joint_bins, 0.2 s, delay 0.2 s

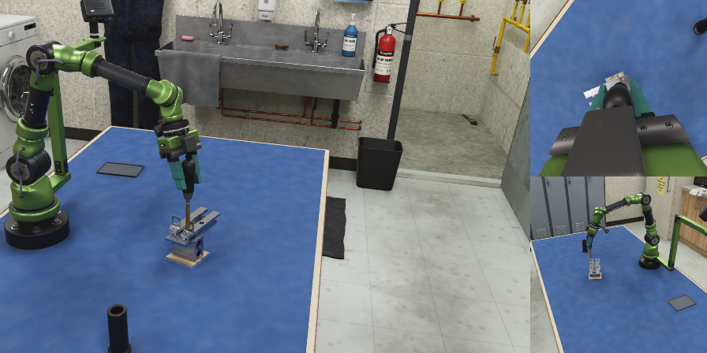R joints 1 11 -2 95 -28 67 14, 455 -55 250, 28 -16 -95, -53 -85 -2, 40. Camera 770 -1210 832, -10 90 -42, 99 14 6

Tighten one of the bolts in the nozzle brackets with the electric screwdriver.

134 127 131 130 138 125 100 1
